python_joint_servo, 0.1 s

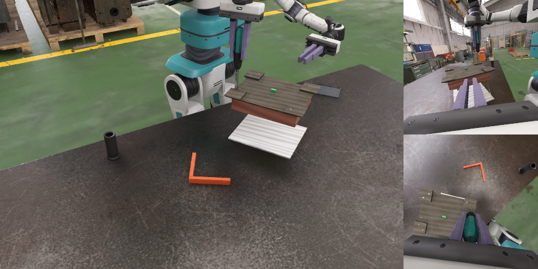R joints 115 58 -97 119 -74 99 133, 380 -257 325, 2 -7 -100, -95 -32 0, 27. L joints 26 42 -35 90 -51 65 -85, 448 70 222, -1 -99 -14, -100 1 0, 13. Torso joints 406. Base. Camera 1045 -1125 802, -56 58 -59, 72 69 0
right.servo_j([2.014, 1.008, -1.697, 2.082, -1.296, 1.719, 2.315])
right.gripper.move(0.027)
left.servo_j([0.462, 0.727, -0.607, 1.568, -0.897, 1.142, -1.478])
left.gripper.move(0.013)
torso.move(0.406)
base.move(0.000, 0.000, 0.000)

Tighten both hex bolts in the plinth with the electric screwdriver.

right.servo_j([2.024, 1.002, -1.686, 2.072, -1.282, 1.734, 2.304])
right.gripper.move(0.000)
